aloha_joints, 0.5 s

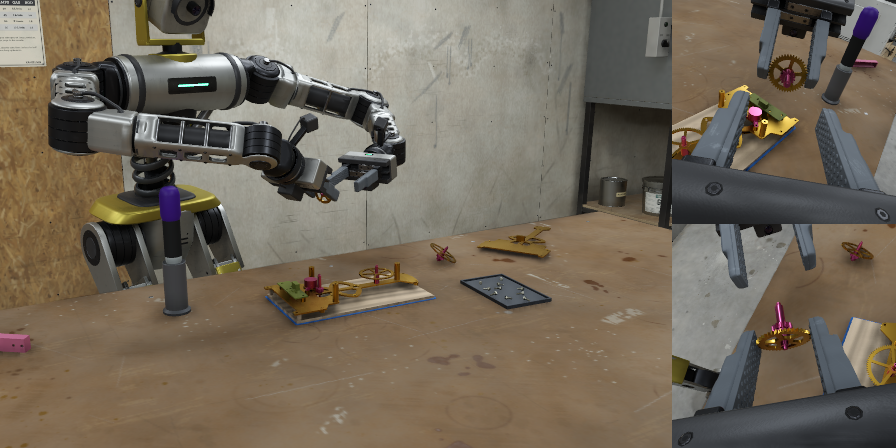R joints 82 29 -92 81 -40 54 -74, 465 36 179, -21 83 -52, 97 23 -2, 39. L joints 52 65 -71 107 -22 33 -94, 446 115 182, 26 -95 -18, -97 -26 0, 52. Torso joints 370. Base. Camera 1382 -829 450, -69 68 -25, 70 71 -1
[0.906, 1.131, -1.239, 1.861, -0.383, 0.583, -1.638, 0.47, 1.431, 0.511, -1.611, 1.413, -0.690, 0.941, -1.284, 0.35, 0.370, 0.000, 0.000, 0.000]

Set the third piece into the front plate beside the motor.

[0.913, 1.111, -1.246, 1.859, -0.400, 0.565, -1.626, 0.47, 1.403, 0.471, -1.591, 1.377, -0.688, 0.946, -1.331, 0.26, 0.370, 0.000, 0.000, 0.000]
